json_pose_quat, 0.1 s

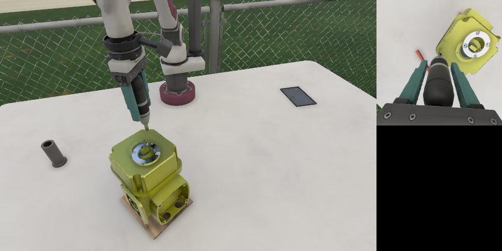R 437 -154 264, -4 3 -100, 87 -49 -5, 48. Camera 866 -125 561, -74 15 -65, 22 97 -4
{"arm": {"position": [0.437, -0.154, 0.264], "rotation": [0.023, -0.863, -0.505, 0.007], "gripper": 0.048}}

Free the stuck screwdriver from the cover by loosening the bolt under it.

{"arm": {"position": [0.438, -0.153, 0.264], "gripper": 0.044}}
